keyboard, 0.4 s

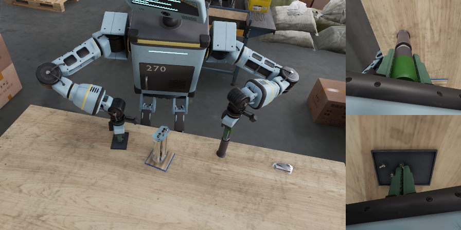R -192 992 885, 0 100 1, 23 1 -97, 3. L 323 856 833, 0 100 0, -58 0 -81, 36. Base. Camera 1007, 5 67 74, 100 -8 0

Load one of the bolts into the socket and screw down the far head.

R> d2 r19 s1 l1 x3 L> r42 s1 x9
